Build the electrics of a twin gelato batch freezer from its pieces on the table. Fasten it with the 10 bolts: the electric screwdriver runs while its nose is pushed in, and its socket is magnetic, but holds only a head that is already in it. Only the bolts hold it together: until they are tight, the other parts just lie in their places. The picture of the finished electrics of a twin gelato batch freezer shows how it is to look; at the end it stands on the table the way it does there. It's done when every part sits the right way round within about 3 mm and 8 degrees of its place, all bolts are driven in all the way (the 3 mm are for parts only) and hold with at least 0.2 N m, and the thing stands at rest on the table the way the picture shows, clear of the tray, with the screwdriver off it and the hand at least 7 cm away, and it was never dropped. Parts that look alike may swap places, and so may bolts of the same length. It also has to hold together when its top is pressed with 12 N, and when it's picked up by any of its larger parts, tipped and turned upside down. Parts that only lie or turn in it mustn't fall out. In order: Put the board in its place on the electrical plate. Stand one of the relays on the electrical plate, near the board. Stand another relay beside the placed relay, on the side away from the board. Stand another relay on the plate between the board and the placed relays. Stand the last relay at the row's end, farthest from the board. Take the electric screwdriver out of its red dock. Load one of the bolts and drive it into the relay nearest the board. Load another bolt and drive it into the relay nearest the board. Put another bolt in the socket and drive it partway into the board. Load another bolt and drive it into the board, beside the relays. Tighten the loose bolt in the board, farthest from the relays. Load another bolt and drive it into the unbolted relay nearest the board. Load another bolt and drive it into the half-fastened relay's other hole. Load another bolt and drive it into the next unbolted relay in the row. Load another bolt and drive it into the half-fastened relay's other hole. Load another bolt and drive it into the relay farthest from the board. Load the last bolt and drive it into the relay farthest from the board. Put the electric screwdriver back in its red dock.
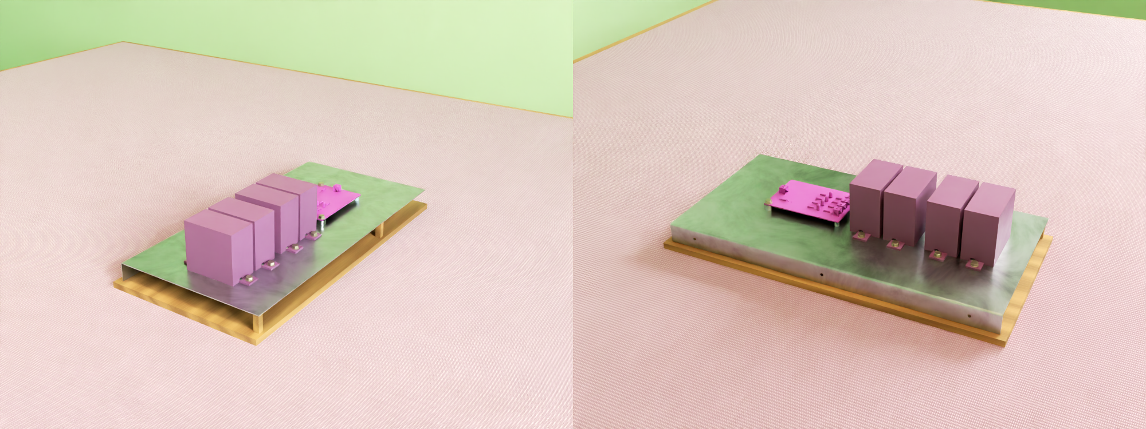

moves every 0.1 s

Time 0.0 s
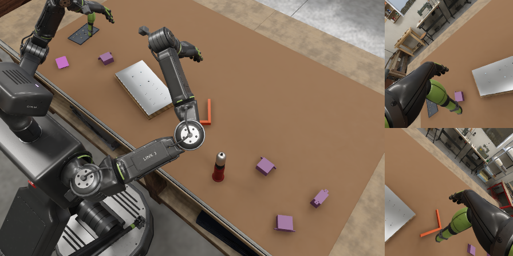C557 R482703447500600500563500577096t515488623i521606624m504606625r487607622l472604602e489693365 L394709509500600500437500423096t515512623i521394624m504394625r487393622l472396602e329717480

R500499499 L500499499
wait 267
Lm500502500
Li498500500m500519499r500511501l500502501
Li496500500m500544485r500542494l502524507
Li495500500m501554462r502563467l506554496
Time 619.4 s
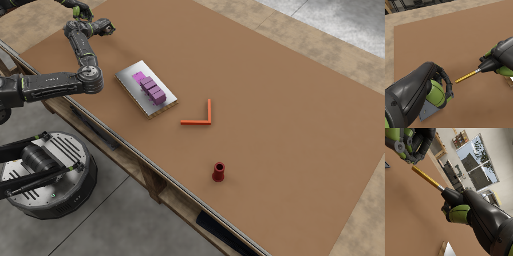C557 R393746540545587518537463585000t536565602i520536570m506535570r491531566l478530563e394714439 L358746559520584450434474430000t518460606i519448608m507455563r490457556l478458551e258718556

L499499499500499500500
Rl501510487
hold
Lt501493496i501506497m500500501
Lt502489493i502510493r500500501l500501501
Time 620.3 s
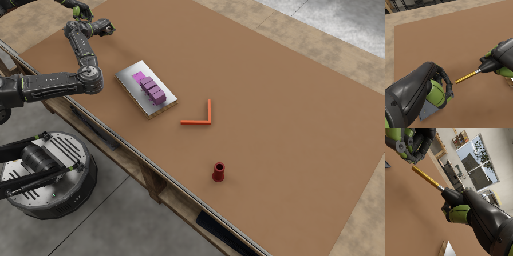C557 R393747540545588518537463585000t536566601i520536570m506535570r491531565l478530562e394714439 L358746559521584450434474429000t518460606i519448608m507455563r490457556l478458551e258718556

hold
hold
Rt498504498
hold
hold
Rl501511488
Rt498504498
hold
hold
hold
hold
Rt498504498
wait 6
R498497500
R497497501
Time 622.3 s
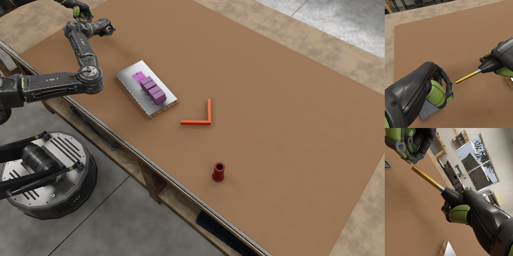C557 R392747540545588518537463585000t536565602i520536570m506535570r491531566l479530563e394714439 L358746559521584450434474429000t518460606i519448608m507455563r490457556l478459551e258718556

R496497502
R496497502
R496498501 Li503513491
R496498501
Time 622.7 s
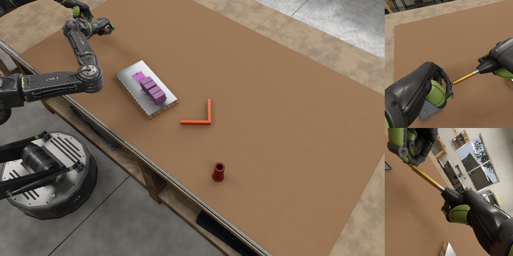C557 R391746541545588518537463585000t536565602i520536570m506535570r491531566l479530563e394714441 L358746559521584450434474429000t518460606i519448608m507455563r490457556l478459551e258718556

R496499501
R497499502
R497500502
R496500502
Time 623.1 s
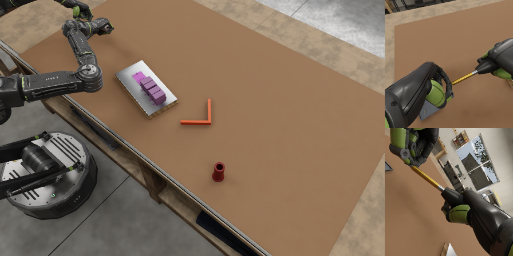C557 R390747542545588518537463585000t536565602i520536570m506535570r491531566l479530563e393715442 L358746559521584450435474429000t518460606i519448608m507455563r490457556l478459551e258718556

R495501502 L500498498
R495501502
R494500501
R494500501
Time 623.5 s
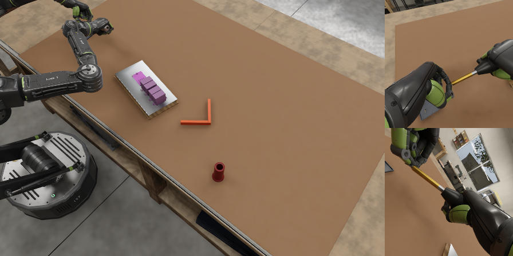C557 R390747542544588519537463585000t536565602i520536570m505535570r491531566l479530563e393715442 L358746560520584450435474429000t518460606i519448608m507455563r490457556l478459551e257718556

R494500502
hold
R495500502t497504498
Rl500510488
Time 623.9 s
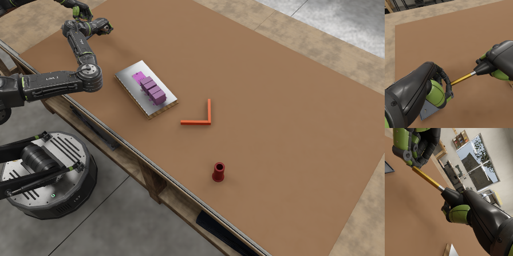C557 R389748543544588519537463585000t536565602i520536570m505535570r491531566l479530563e393716443 L358746560521584450435474429000t517460606i519448608m507455563r490457556l478459551e257718556

hold
hold
hold
hold
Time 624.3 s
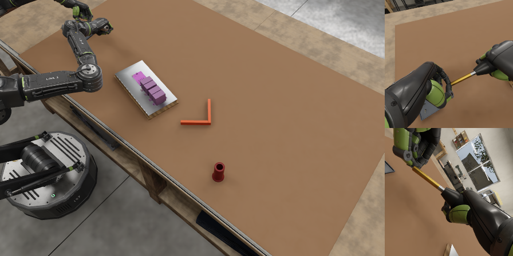C557 R389748543544588519537463585000t536565602i520536570m505535570r491531566l478530562e393716443 L358746560520584450435473429000t517460606i519448608m507455563r490457556l478459551e257718556

hold
Rl501510488 Lt503484489
Rt498505498 Lt503486491i502511493
Lt503489493i502508495
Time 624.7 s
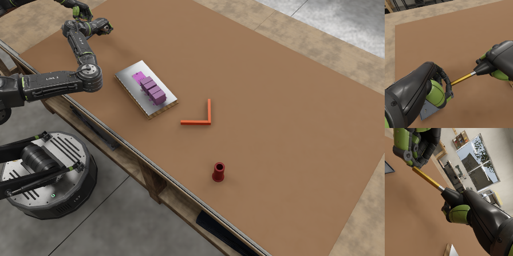C557 R389748543544588519537463585000t536565602i520536570m505535570r491531565l478530562e393716443 L358746560520584450435473429000t517460606i519449608m507455562r490457556l478459551e257718556

R497499499 Lt502492495i501506497
R498498499t498505497 Lt502493496i501505498
R499498498 Lt502494496i501504498
R500497497 Lt502495497i501503499
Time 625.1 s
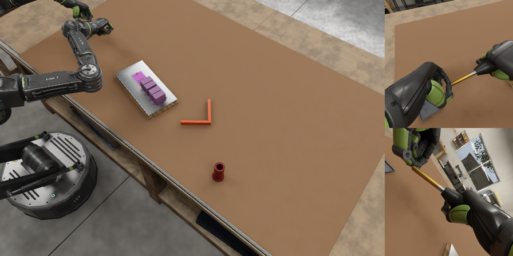C557 R390748542544588519537463585000t536565603i520536570m505535570r491531566l478530562e393716442 L358746560521584450435474429000t517460606i519449608m507455562r490457556l478459551e257718556

R501497497t498505496 L501498497i500502499m500500501
R502496496l502511487 Lt501496497r500500501l501500501
R503496496 Lt501497498m500500502l501500502
R504495495 Lm500500502r500500502
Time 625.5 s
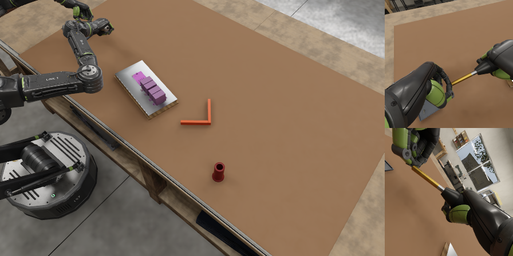C557 R391747541544588518537463585000t536565601i520536570m505535570r491531565l479530562e393715441 L359746559521584450434474429000t518461606i519448608m507455564r490457557l478459552e258718556

R504495495i502507486 Li500502499m500501502r500501502l501501502
R503496495 Lm500501502
R502496496 Lt499499500i500503499r500501501
Lm499500502r500500501l500500501
